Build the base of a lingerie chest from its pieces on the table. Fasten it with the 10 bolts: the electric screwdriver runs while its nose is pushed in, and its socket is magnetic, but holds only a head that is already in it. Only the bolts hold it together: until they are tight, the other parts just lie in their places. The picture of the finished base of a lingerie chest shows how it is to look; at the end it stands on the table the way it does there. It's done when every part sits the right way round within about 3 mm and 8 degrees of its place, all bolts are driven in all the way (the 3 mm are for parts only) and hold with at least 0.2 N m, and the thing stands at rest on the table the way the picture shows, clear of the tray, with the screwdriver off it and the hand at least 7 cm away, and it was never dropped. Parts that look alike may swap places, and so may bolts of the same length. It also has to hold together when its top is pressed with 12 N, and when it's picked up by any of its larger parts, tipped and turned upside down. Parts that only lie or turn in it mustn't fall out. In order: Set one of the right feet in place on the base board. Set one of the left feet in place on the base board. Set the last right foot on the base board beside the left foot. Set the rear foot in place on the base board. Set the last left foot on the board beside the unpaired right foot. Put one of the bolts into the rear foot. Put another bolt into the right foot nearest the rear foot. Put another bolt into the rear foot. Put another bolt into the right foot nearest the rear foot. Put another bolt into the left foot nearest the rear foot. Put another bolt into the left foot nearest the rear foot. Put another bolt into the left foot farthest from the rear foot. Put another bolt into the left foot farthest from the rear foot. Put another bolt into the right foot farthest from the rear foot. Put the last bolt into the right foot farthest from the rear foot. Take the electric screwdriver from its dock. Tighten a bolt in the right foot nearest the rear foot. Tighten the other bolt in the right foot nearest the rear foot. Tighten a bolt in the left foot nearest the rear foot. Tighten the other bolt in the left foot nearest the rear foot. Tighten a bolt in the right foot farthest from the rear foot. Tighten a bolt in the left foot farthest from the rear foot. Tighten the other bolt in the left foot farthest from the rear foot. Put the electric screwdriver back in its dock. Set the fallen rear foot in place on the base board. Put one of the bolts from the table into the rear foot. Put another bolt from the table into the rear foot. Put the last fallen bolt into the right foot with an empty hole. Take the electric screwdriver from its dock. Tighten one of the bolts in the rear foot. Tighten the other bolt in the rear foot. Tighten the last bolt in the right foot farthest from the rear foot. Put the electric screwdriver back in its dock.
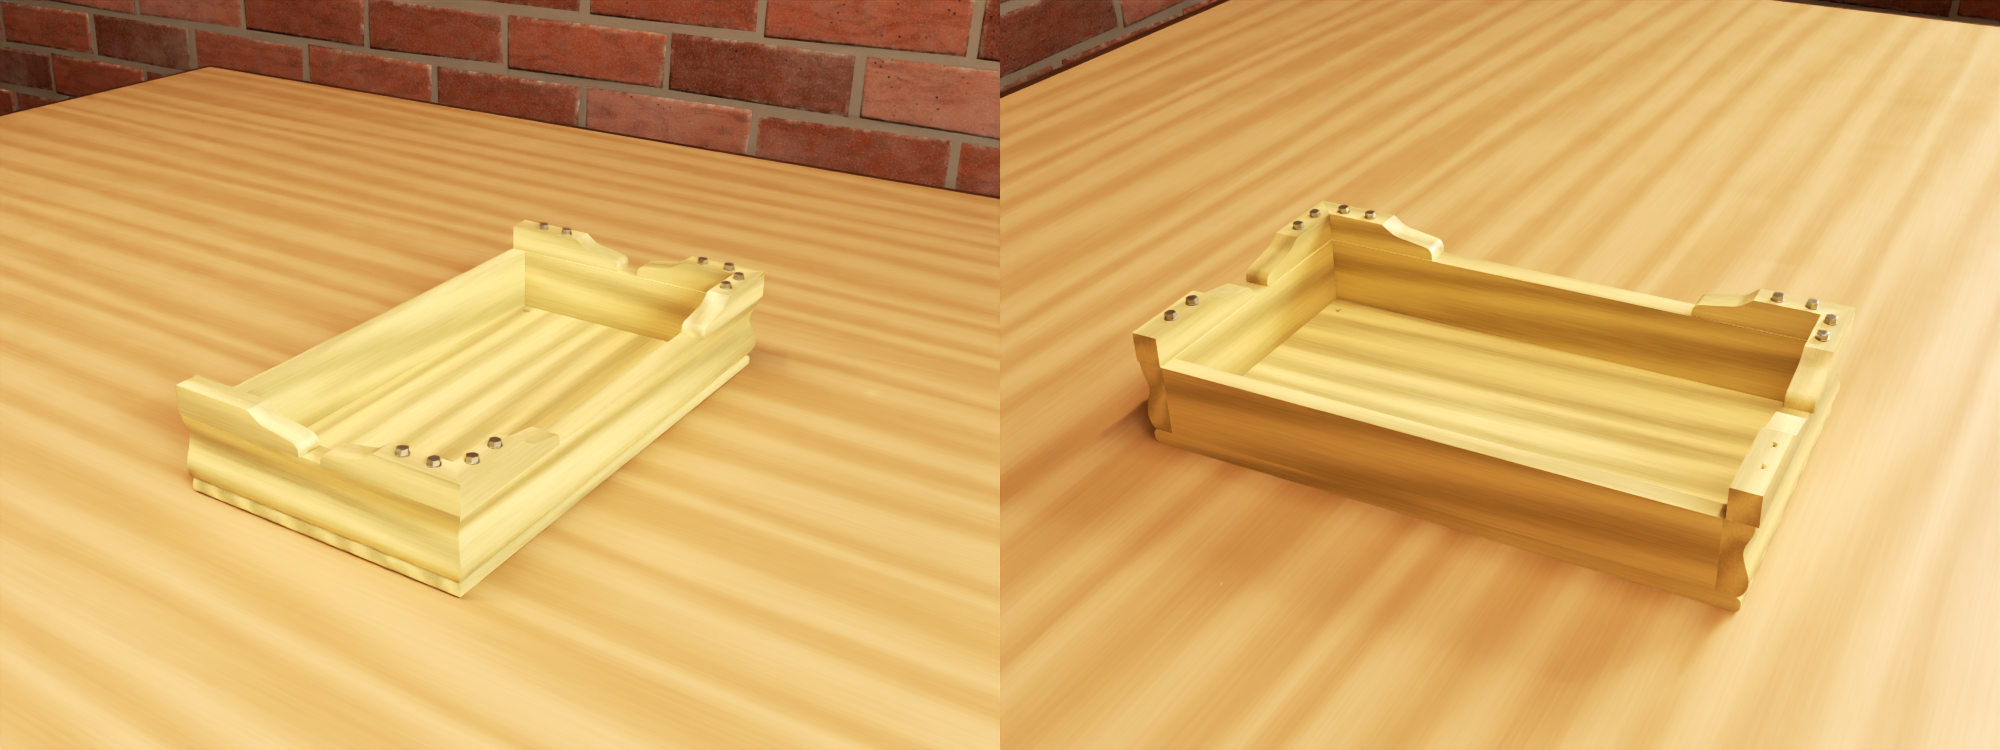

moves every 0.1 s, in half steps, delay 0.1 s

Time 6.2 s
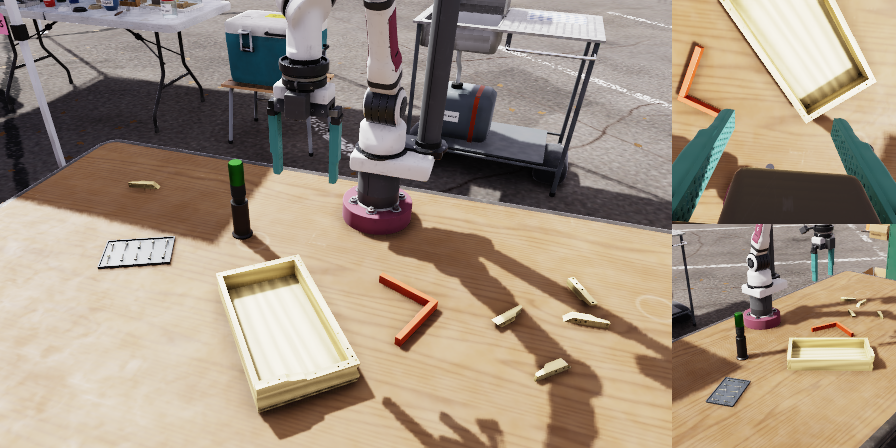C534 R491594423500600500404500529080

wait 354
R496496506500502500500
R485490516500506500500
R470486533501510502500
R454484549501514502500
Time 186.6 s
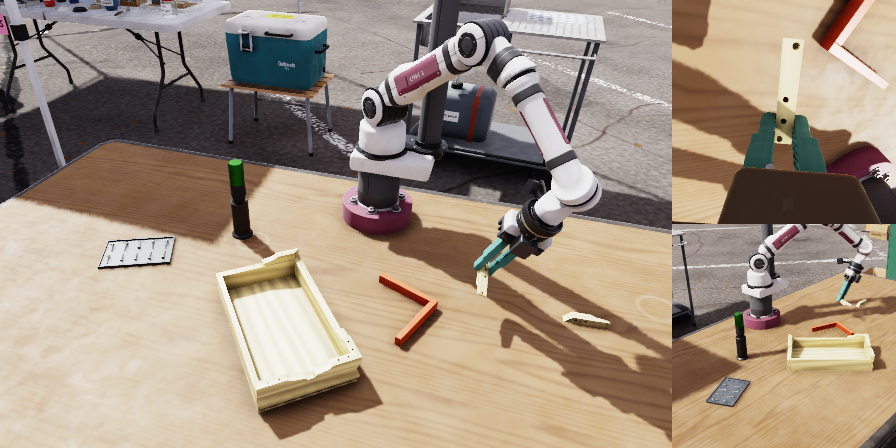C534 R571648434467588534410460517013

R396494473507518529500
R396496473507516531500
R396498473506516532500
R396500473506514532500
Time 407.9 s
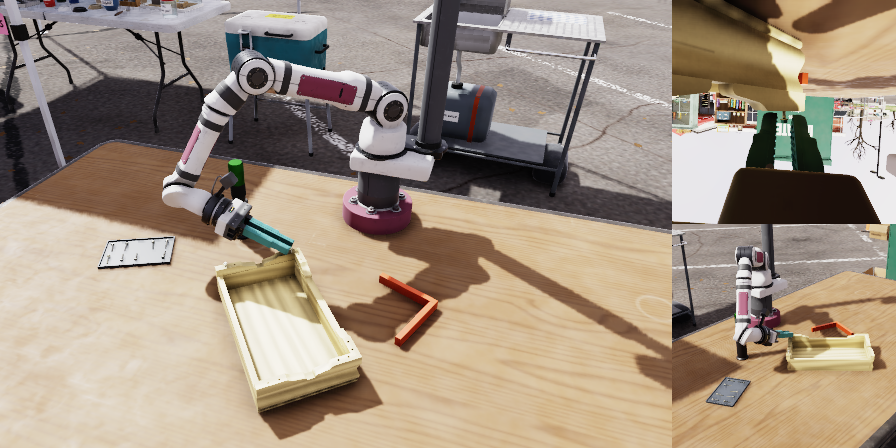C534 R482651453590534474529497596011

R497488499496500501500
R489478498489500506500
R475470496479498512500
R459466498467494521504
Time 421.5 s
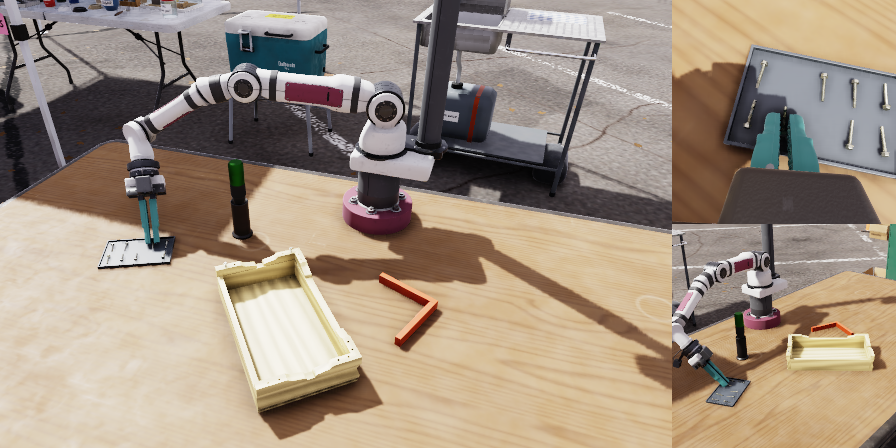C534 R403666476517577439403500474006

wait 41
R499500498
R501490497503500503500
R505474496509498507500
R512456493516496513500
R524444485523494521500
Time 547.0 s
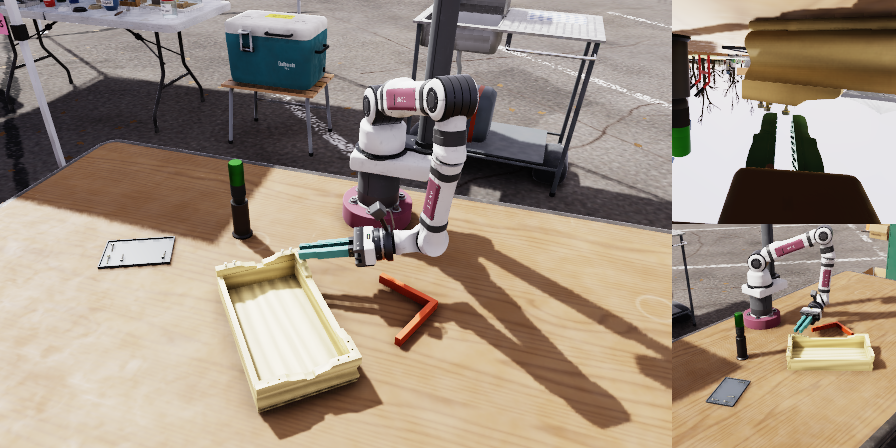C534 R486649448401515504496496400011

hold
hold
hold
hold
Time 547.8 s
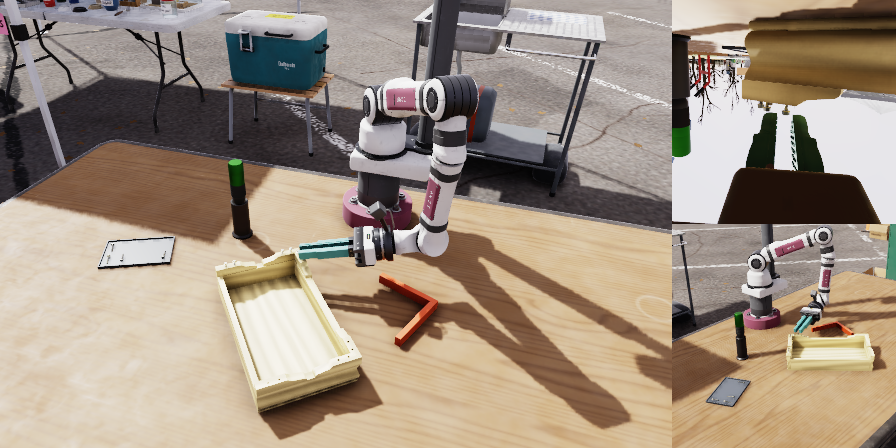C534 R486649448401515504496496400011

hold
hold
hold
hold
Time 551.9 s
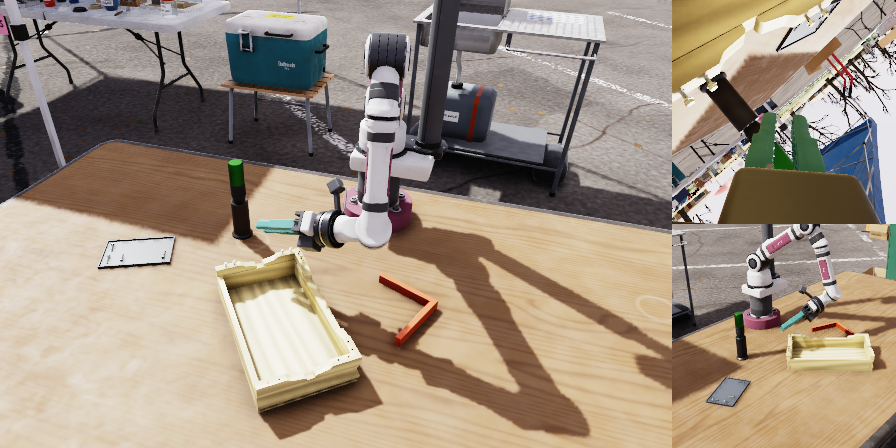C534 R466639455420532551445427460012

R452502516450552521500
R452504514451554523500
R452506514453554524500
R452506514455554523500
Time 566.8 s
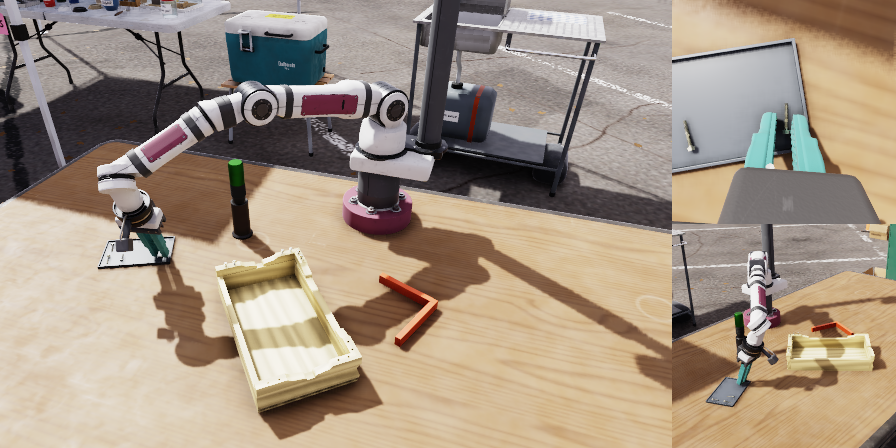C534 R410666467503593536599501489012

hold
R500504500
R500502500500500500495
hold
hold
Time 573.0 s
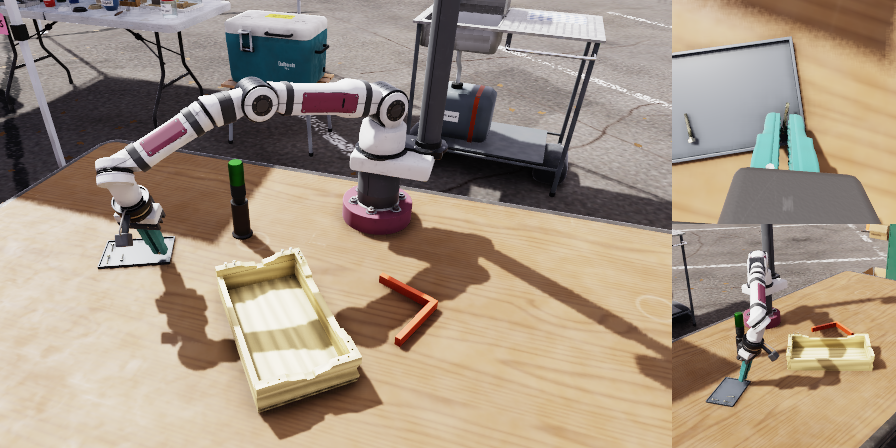C534 R411662465505594533600498491006

R555442452477486479500
R570448442472484476500
R577456437470484477500
R582464433470484477500
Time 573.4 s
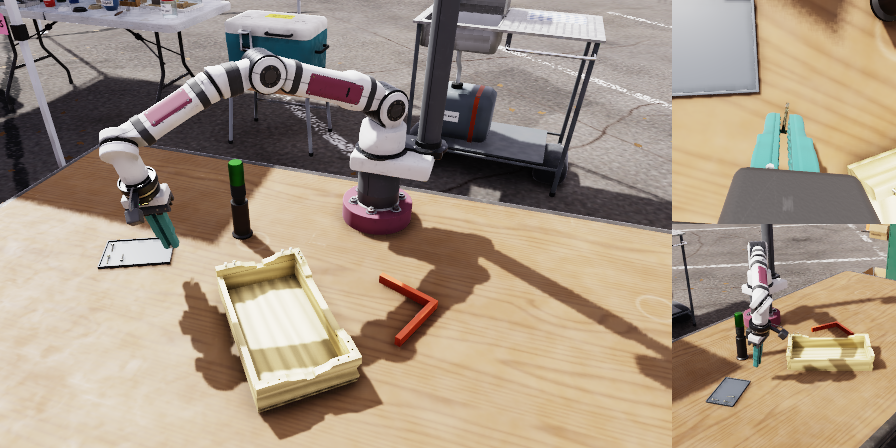C534 R423652455515597518599484503006

R584468428468484478500
R584474428467484480500
R584478428465482481500
R584480428465482481500
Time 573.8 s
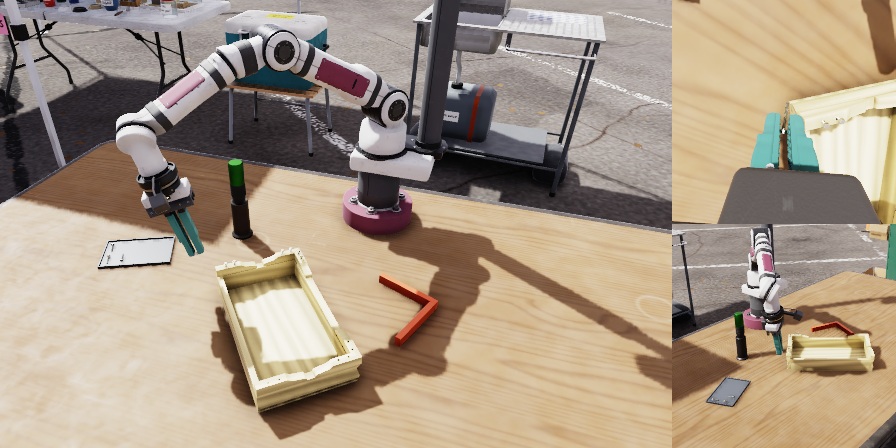C534 R440646441526596499595474520006

R584482428466484483500
R586486427464484484500
R586488427463484486500
R588490426461486487500
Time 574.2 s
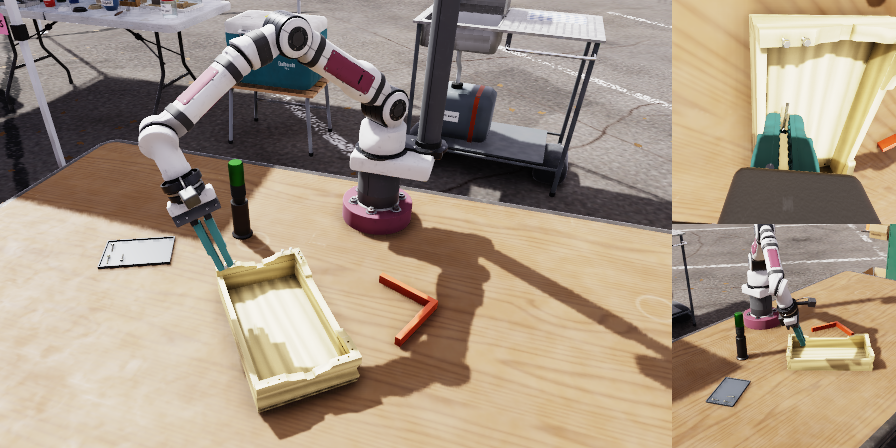C534 R457643426538591481588471538006

R585492425462486489500
R585494425462486489500
R585496425460486491500
R584498428459488492500
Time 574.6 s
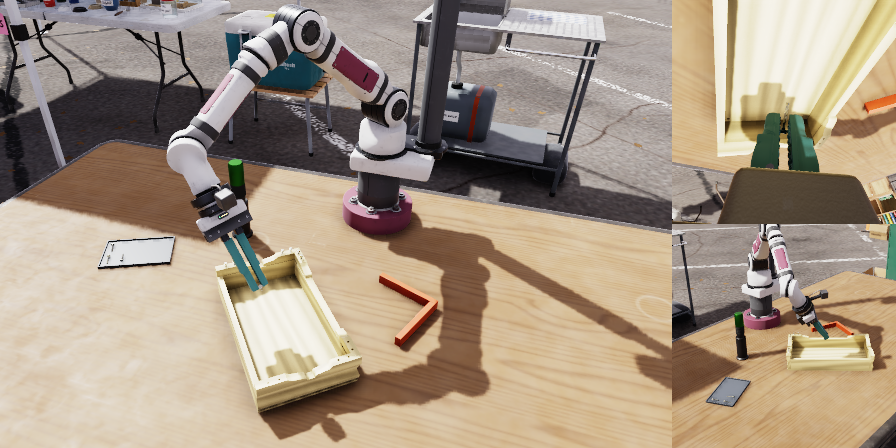C534 R474642410546580463582478553006

R582498429459490494500
R582500429459490494500
R581504431460490496500
R574512436461492498500
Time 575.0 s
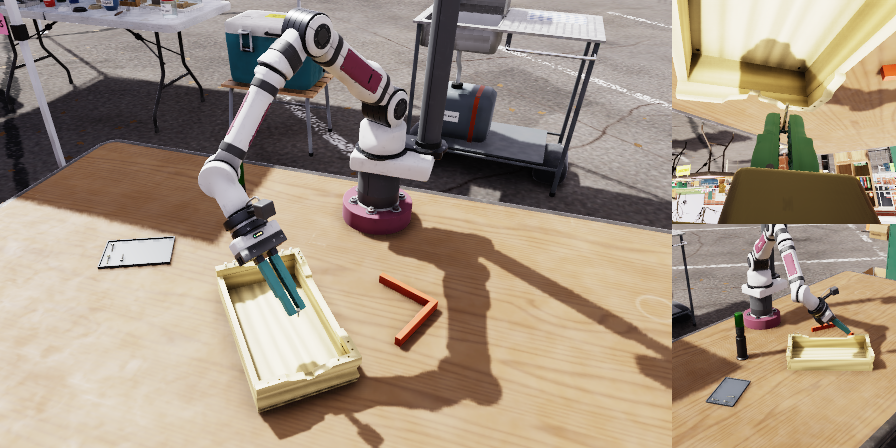C534 R491642396552566447576491564006

R566520443463494499500
R550524458471496498500
R536524470480498499500
R519518482487500499500
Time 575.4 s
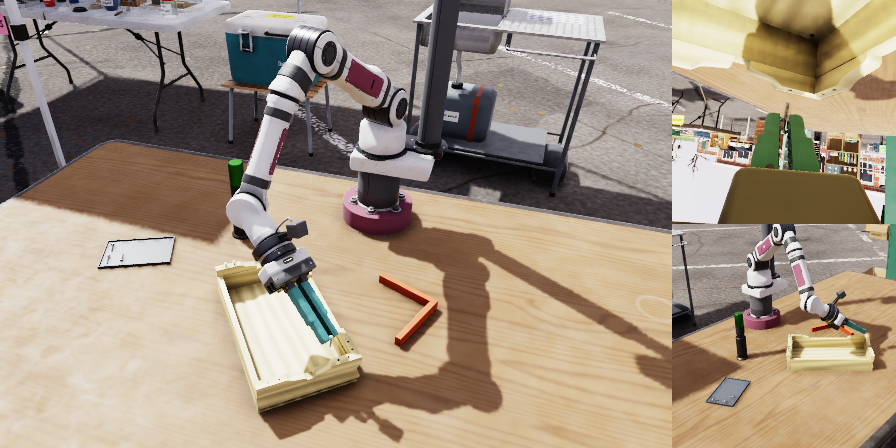C534 R503646385555553436573505568006

R508512493
R502508499
hold
hold
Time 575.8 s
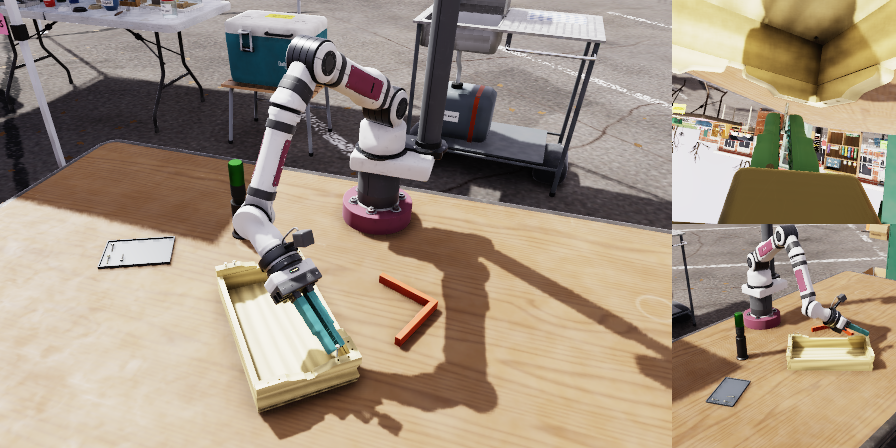C534 R505648384556550434574507567006

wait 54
R502504499
R504506499502500499500
R504506499
R502506499
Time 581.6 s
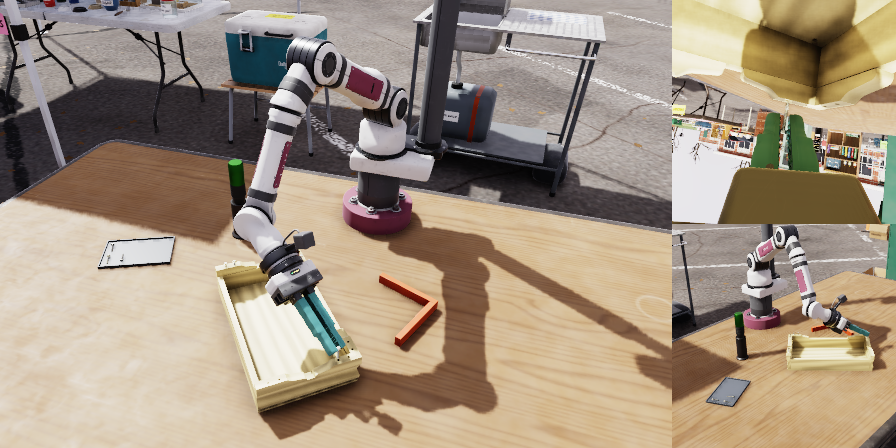C534 R505649383556551434574507567006

R502506499
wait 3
R500504500
hold
hold
R500506500500500500500
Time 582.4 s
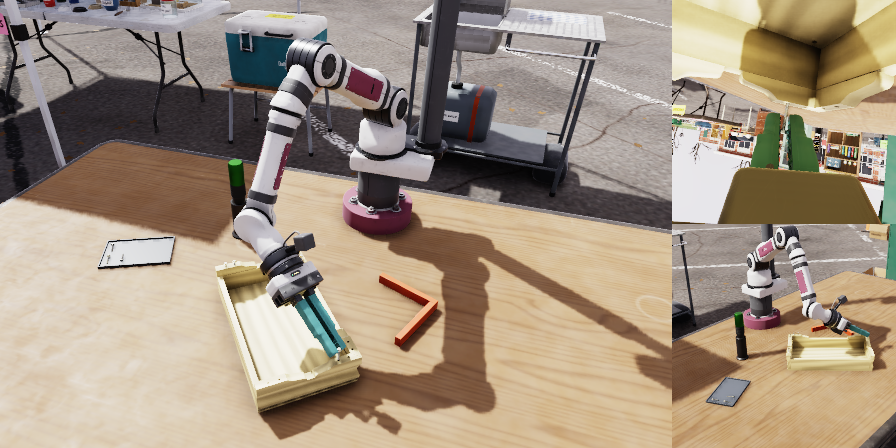C534 R505649383556550434574507567006

hold
R500508500
hold
hold
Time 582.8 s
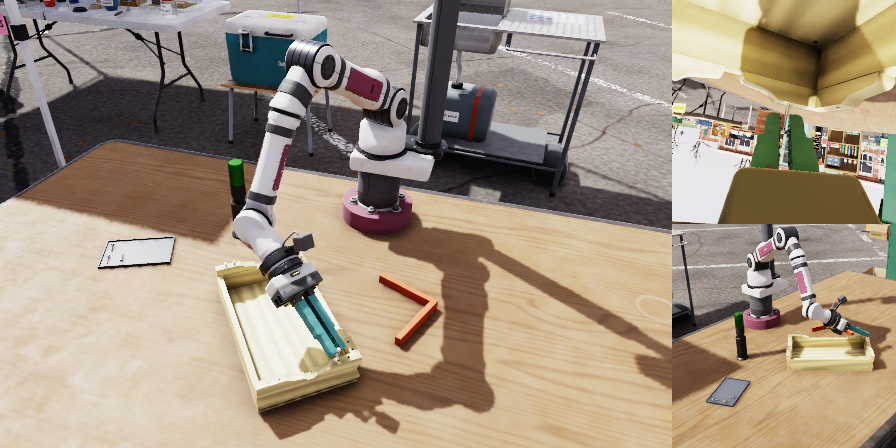C534 R505649383556549434574507567006

hold
hold
hold
hold
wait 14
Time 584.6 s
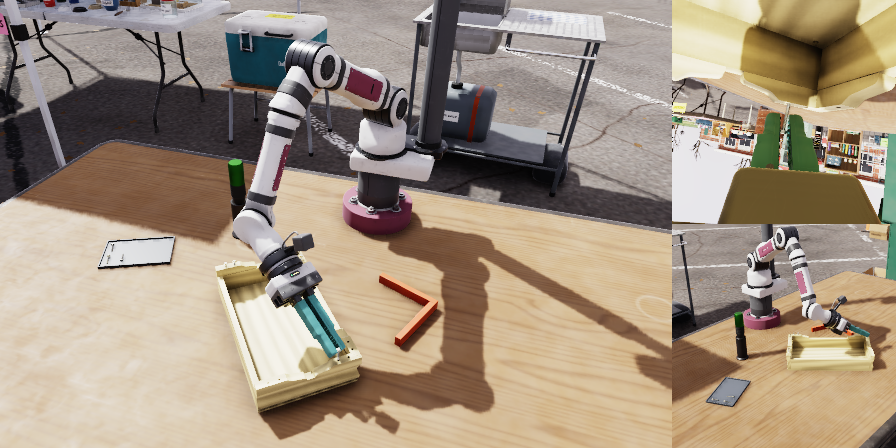C534 R505649383556549434574507567006

hold
hold
hold
hold
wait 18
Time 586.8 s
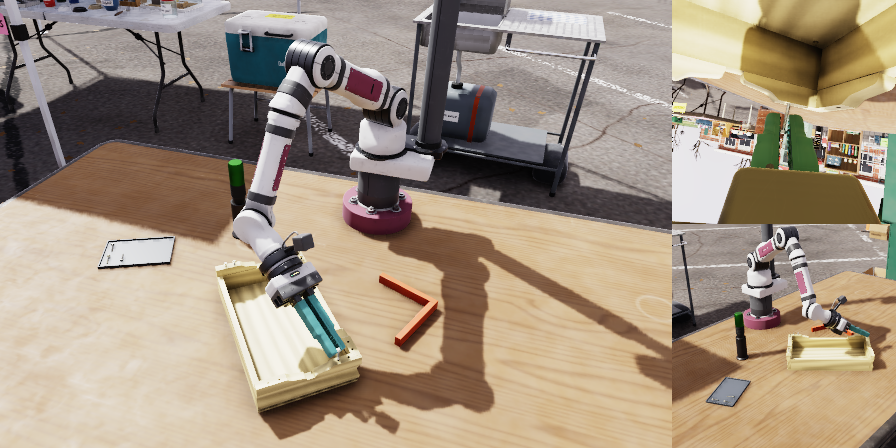C534 R505649383556549434574507567006

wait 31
R503504501
R503498501
R503498501504500499500
R501498502504500494500
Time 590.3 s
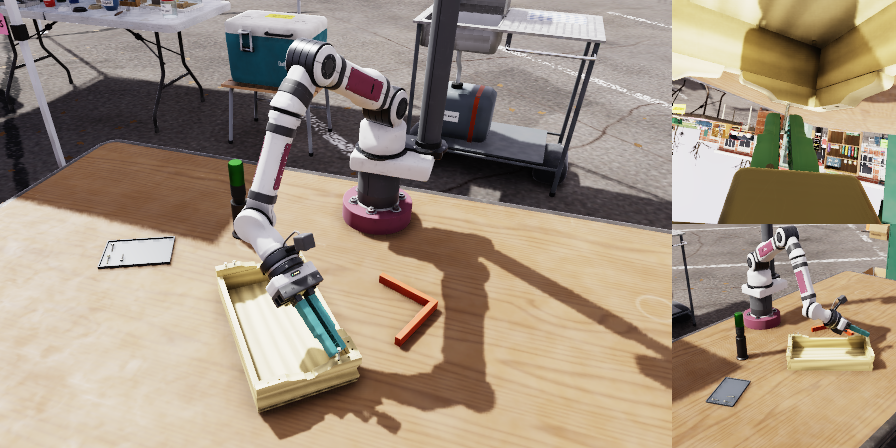C534 R505649383556550434574507567006

R501502502
R500504500500500496500
hold
R499504498500500500500
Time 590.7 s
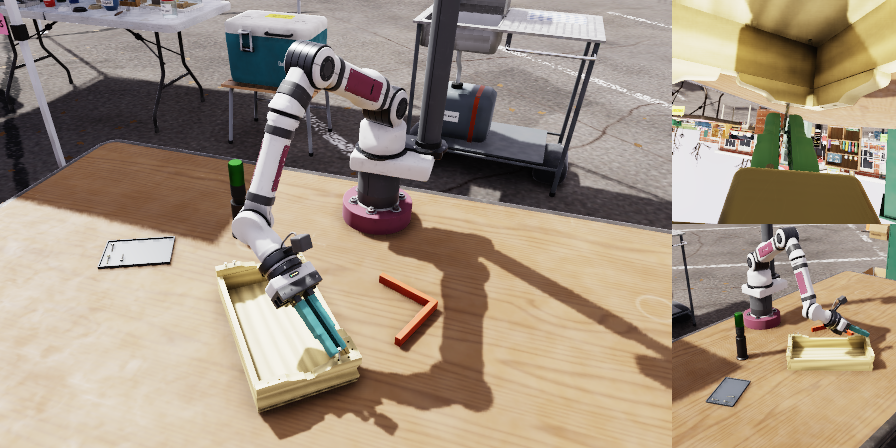C534 R506649383558549435574503567006

R502504499
hold
R501504502
hold
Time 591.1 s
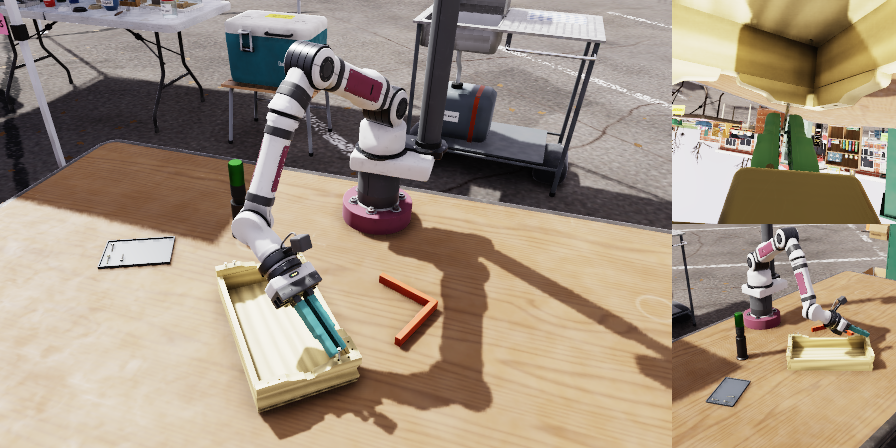C534 R505649383558549435574503567006

R500506500
R499506498
R499508498
R500510500
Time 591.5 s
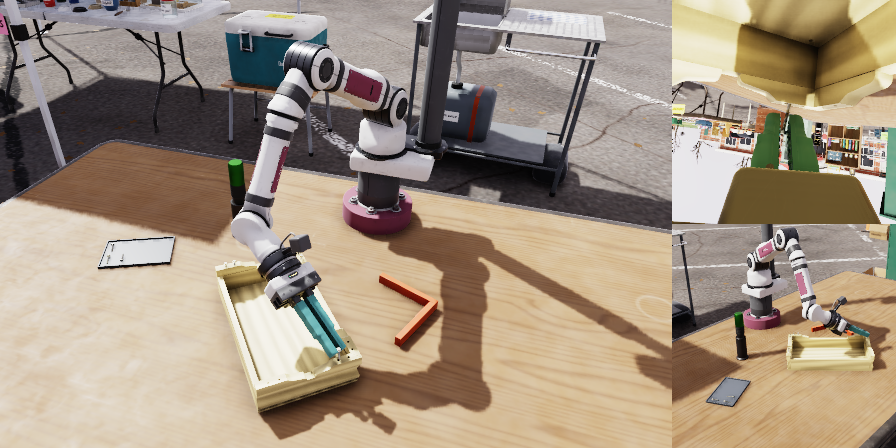C534 R505650383558549434574503567006

hold
hold
hold
hold
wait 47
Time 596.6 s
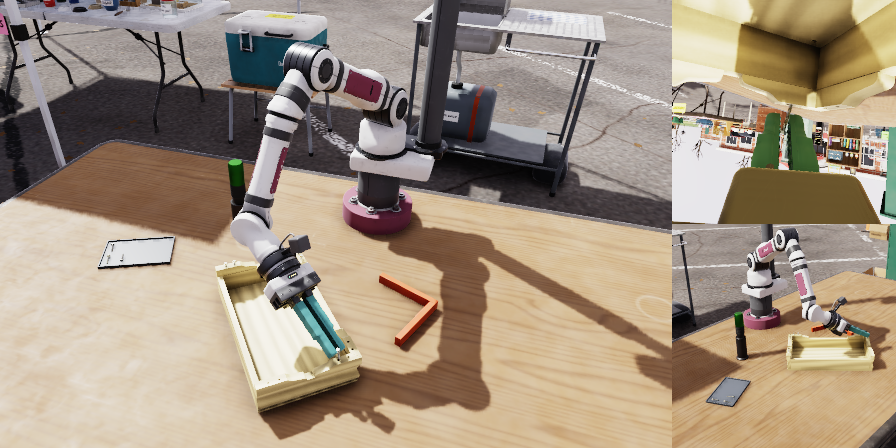C534 R505650383558548434574503567006

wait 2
R503506503
R503502501
R503498501504498499500
R503496501507498491500
R503496501508500488500
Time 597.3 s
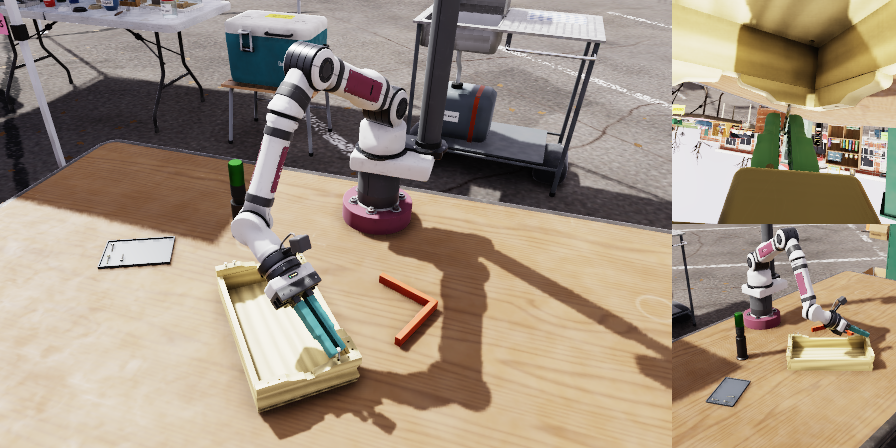C534 R505649383558549435574502568006

hold
R500502500501500497500
R500504500499500498500
R500504500
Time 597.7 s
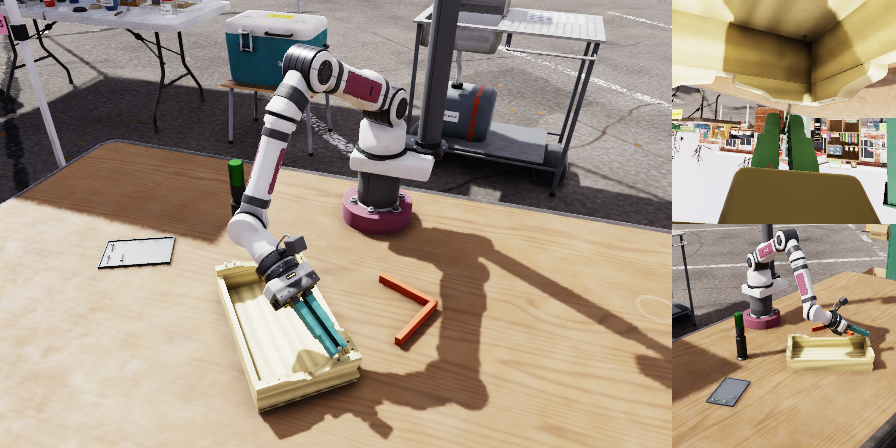C534 R506649383561548437574496568006

hold
R500502500
hold
hold
hold
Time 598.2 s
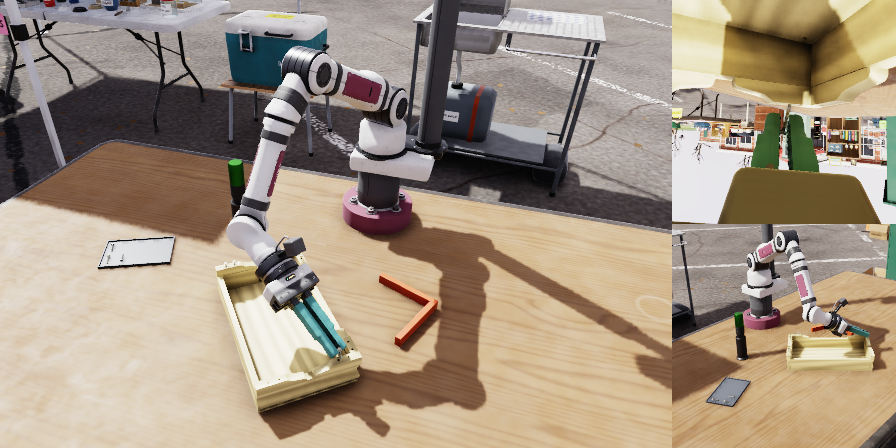C534 R506650383561547436574496568006

R498504501
hold
R500504500
R500506500
R501508502
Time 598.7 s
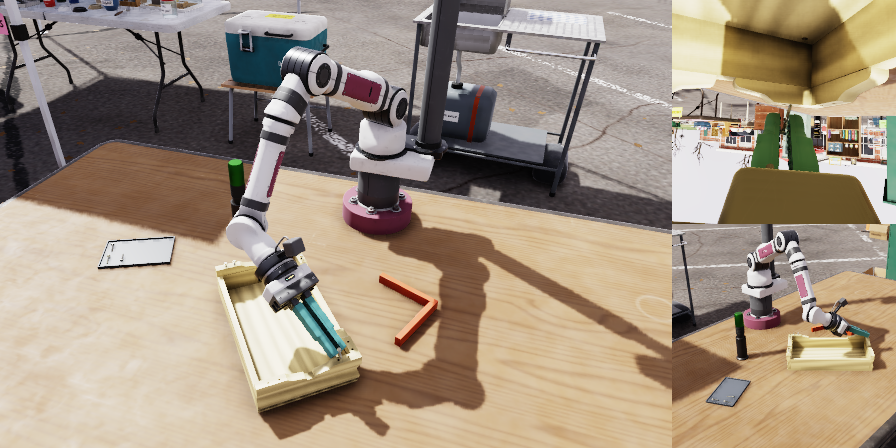C534 R506650383561547436574496568006

hold
hold
hold
hold
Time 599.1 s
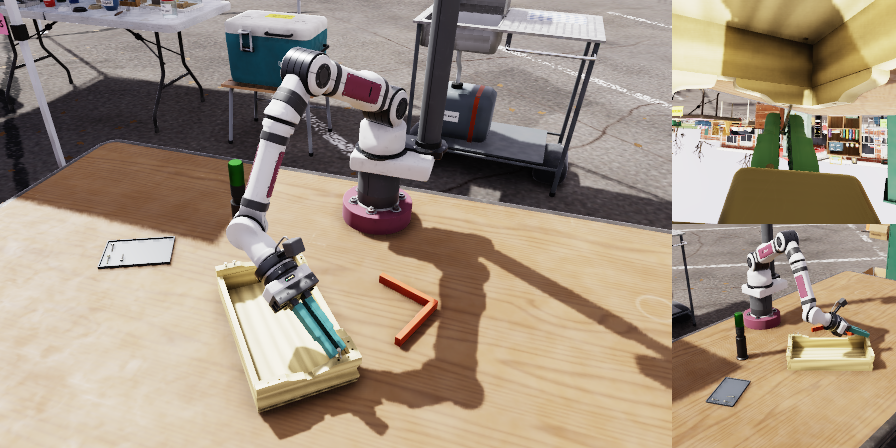C534 R506650383561546436574496567006

hold
hold
hold
hold
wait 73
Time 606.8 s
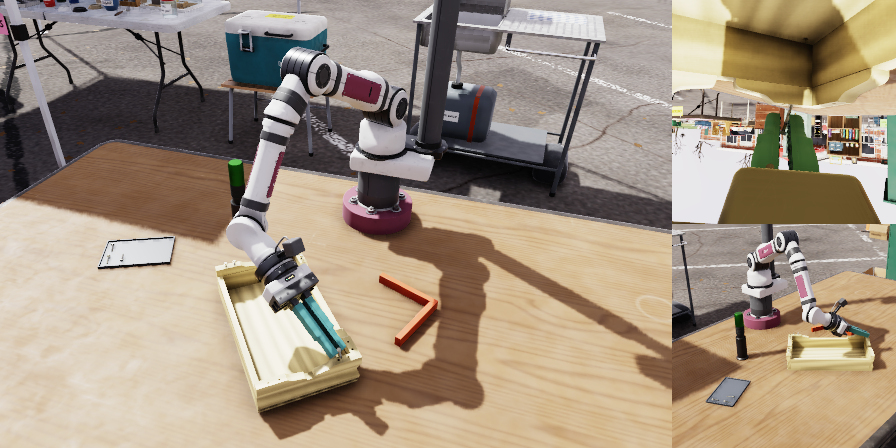C534 R506650383561546436574496567006

hold
hold
hold
hold
hold
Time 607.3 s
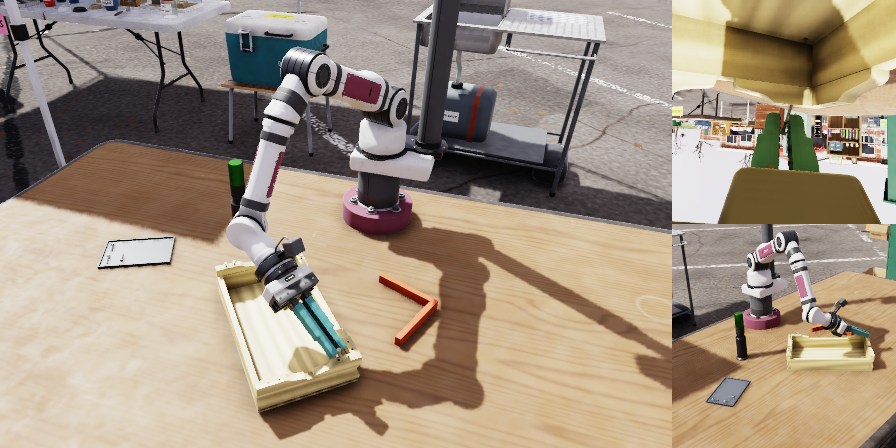C534 R506650383561546436574496567006

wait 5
R503502501
R503496501
R500496500498500501500
R499498498495500498500
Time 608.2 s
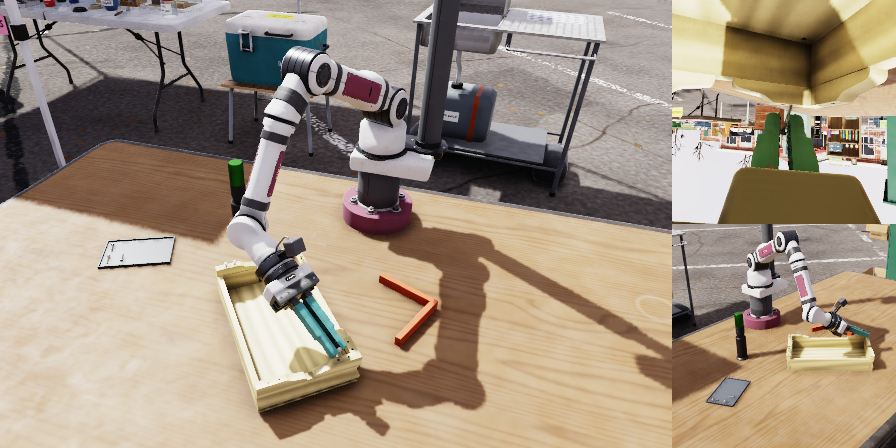C534 R506650384561547436574496567006

R499502498495500498500
R500504500
hold
R500502500
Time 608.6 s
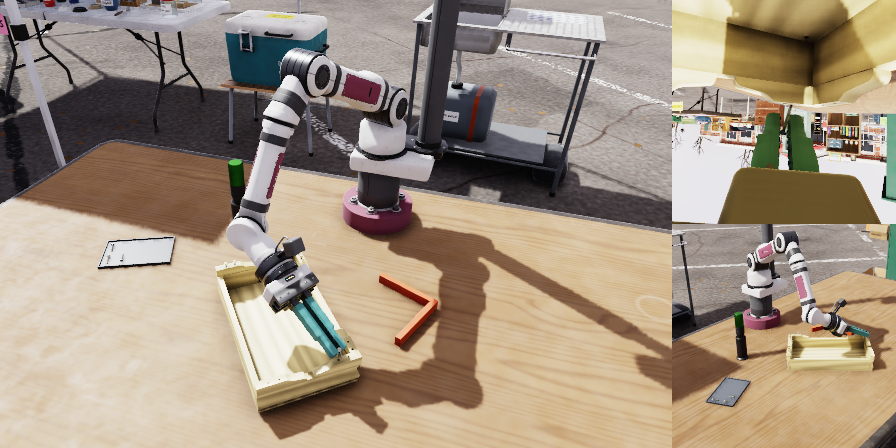C534 R506650383562545435574497568006

R500502500
R501502502
hold
hold
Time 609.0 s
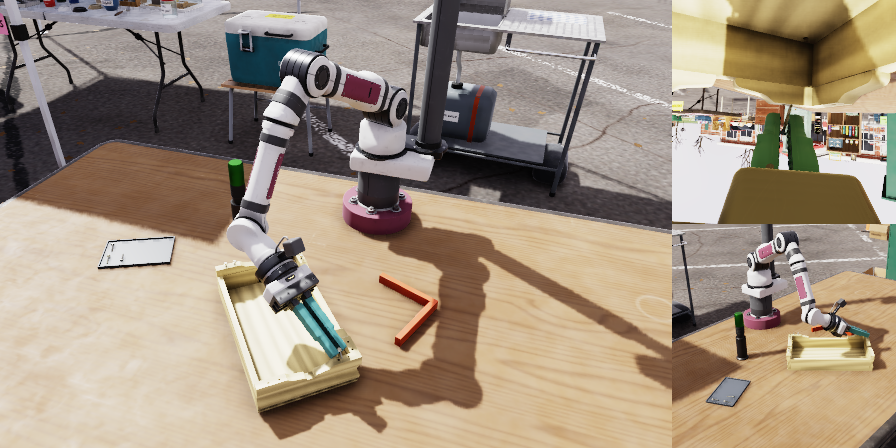C534 R506650383562544435574497568006

R500502500
R499504498
hold
R500508500
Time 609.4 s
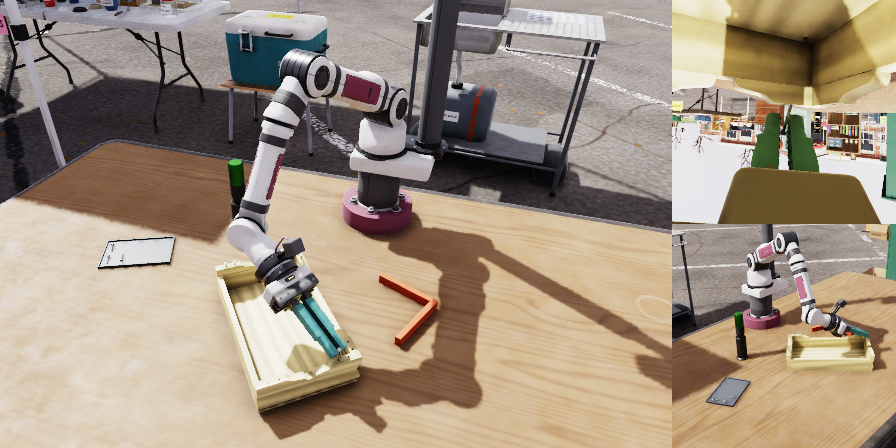C534 R506650383562544435574497568006

hold
hold
hold
hold
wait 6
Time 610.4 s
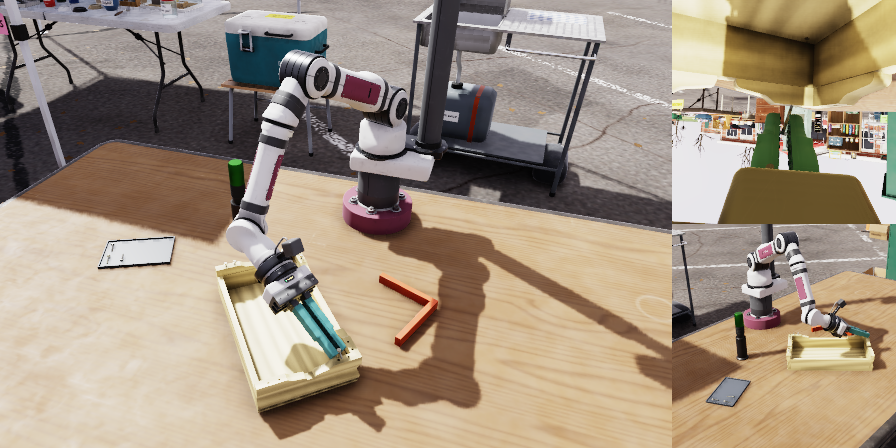C534 R506650383562544435574497568006

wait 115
R501506502
R501504502
R501498502
R501494502
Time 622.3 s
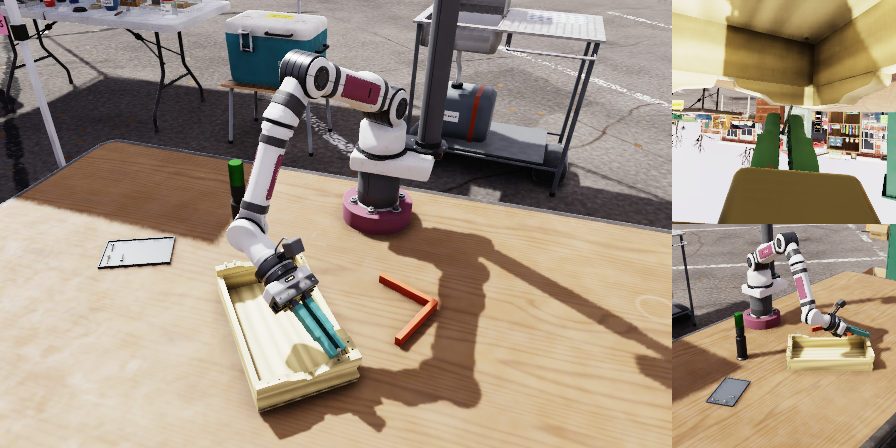C534 R506650383562544435574497568006

R500488500
R500488500
R500490500
R500494500
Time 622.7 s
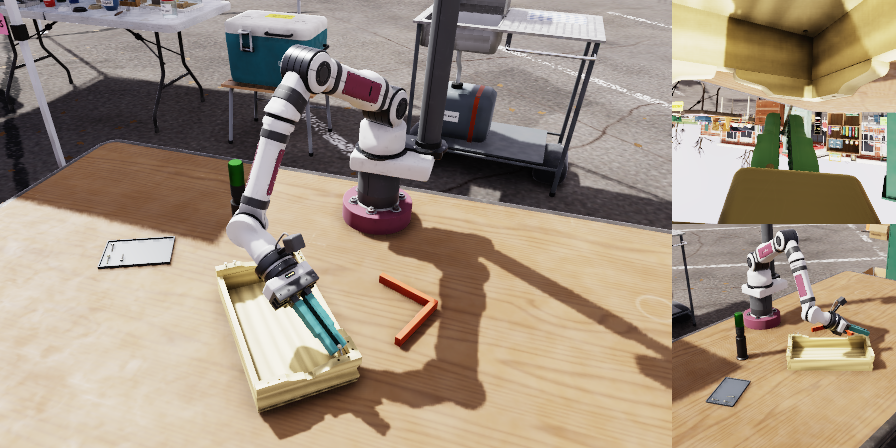C534 R506648383561545435574497568006

hold
hold
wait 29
R503494507507500506500
R507490519514500514500
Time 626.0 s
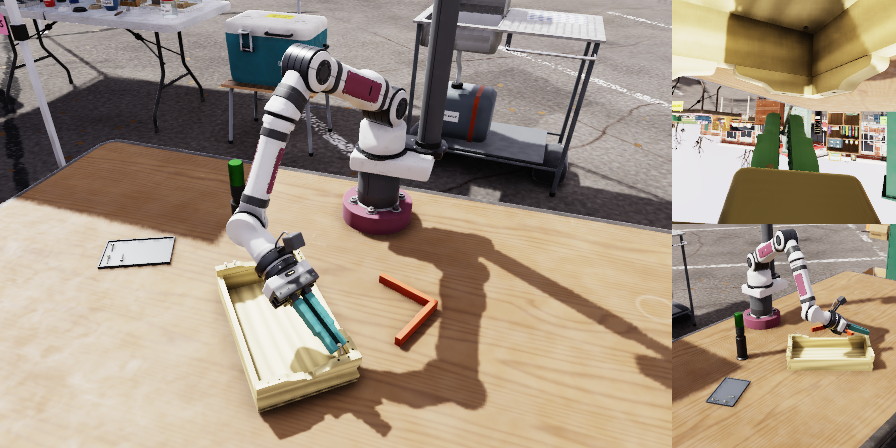C534 R506647384561545435574497568006

R515490535524498525500
R521492550534498534500
R525502566546498543500
R528512579552498549500
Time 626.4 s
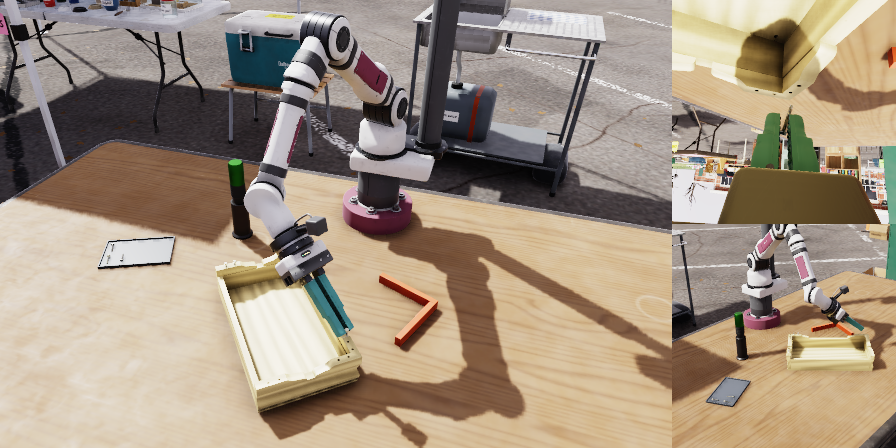C534 R509645392550567446574498567006

R527522584556498552500
R525530584556498554500
R522540577556496554500
R519546572555496554500
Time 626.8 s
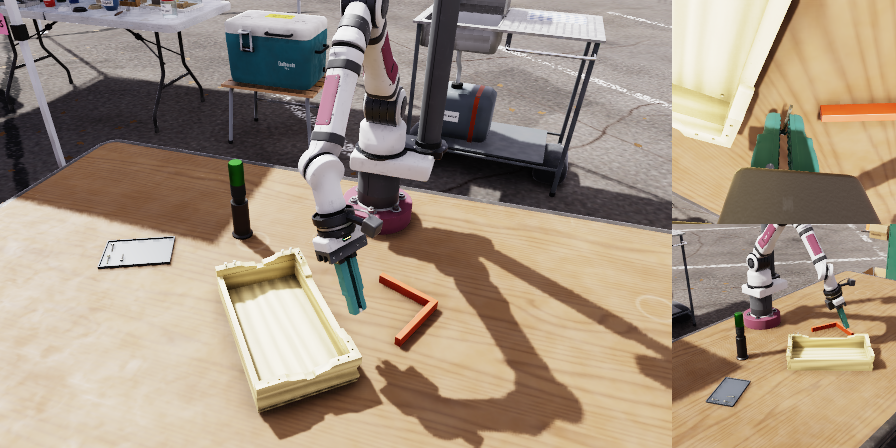C534 R514650409522595477574499567006

R514554565554498552500
R508558557551500551500
R505554541542500544500
R502544529532498533500
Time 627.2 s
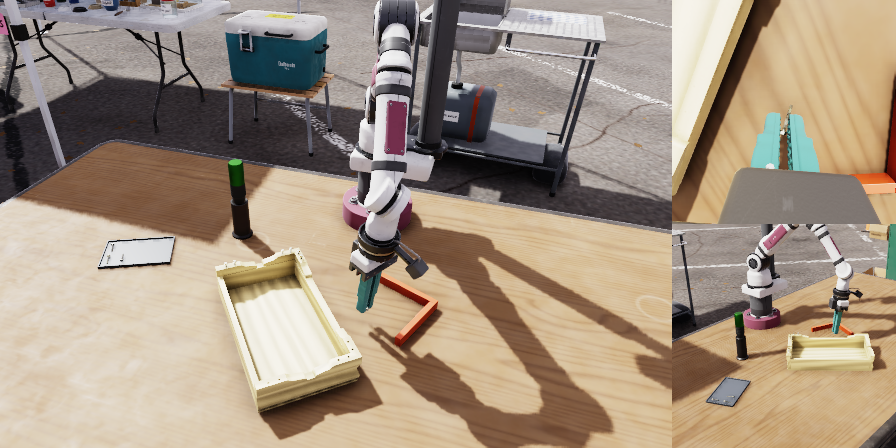C534 R517661421488598514573500568006

R500532517520498520500
R501522508511500511500
R501514502
R500508500
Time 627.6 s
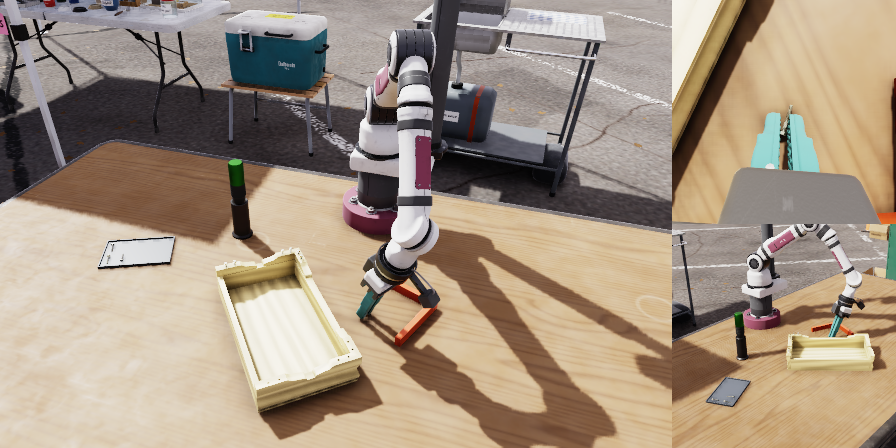C534 R518667424475593526573501568006

R500506500
R501502502500500500514
R501502502500500500507
hold
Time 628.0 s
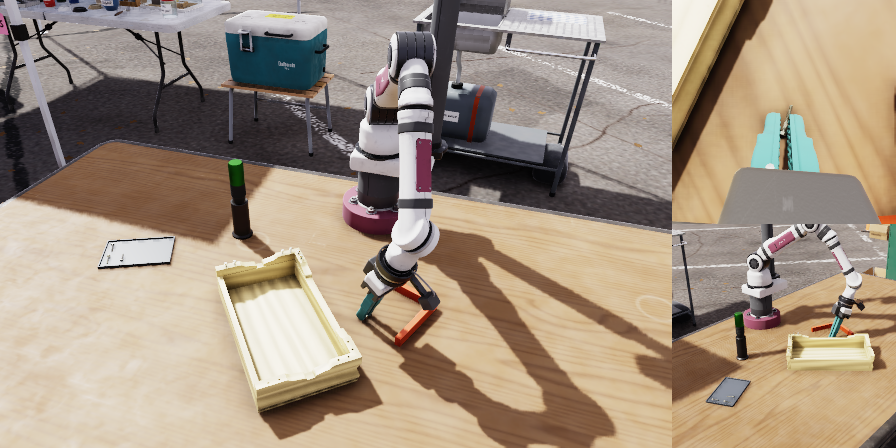C534 R518668424474593526573501568006

hold
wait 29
R500500500
R500492500502500499500
R500484500503502501500
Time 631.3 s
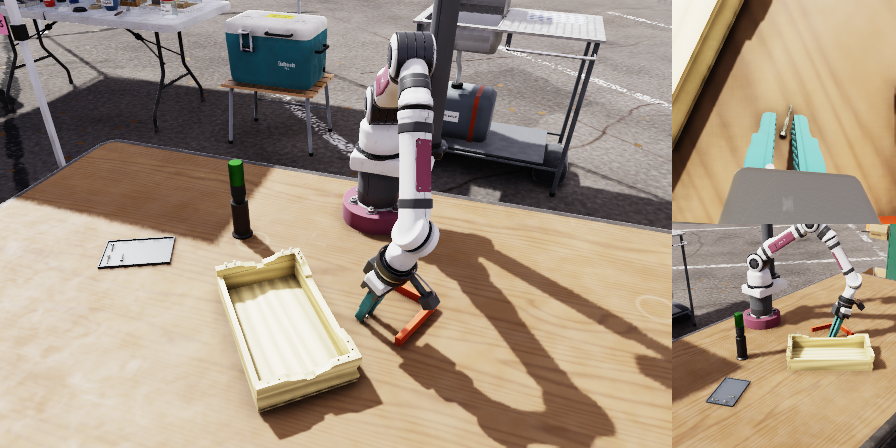C534 R517668424475593526573501568013

R501476502508510505500
R501472502516520509500
R500474500525528514500
R500480500529532519500
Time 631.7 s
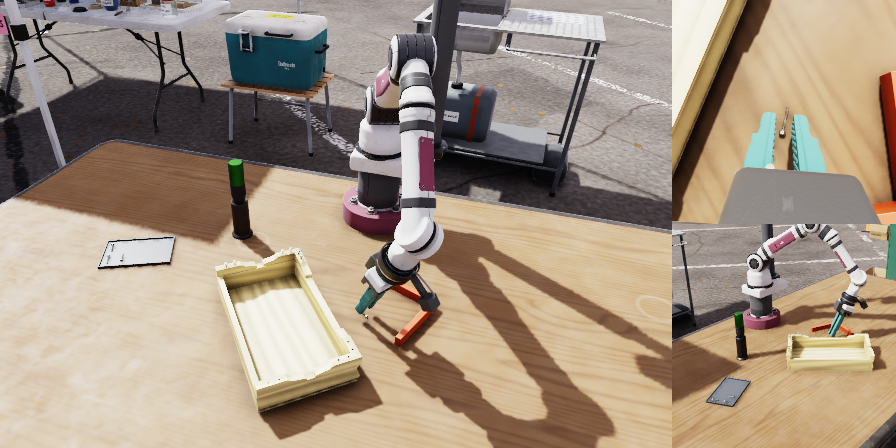C534 R518662424474590536579499561013

R503490501527528520500
R504500500521522516500
R502508499512512510500
R500510500506506504500
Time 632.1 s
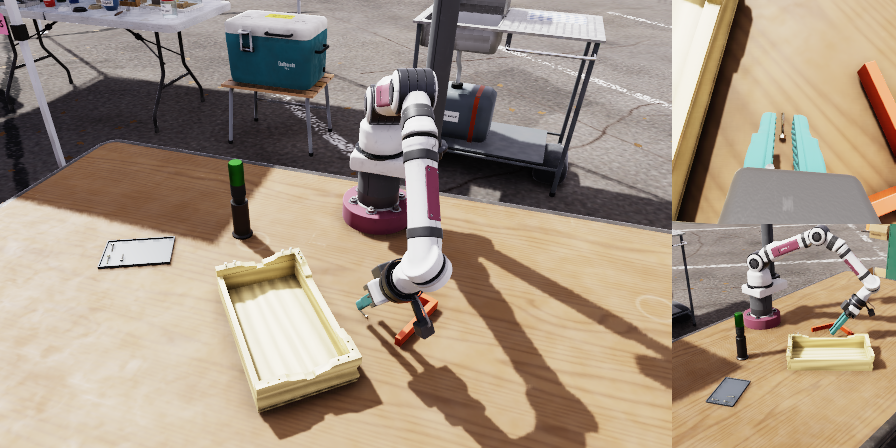C534 R518661424472579555589500546013

hold
hold
hold
hold
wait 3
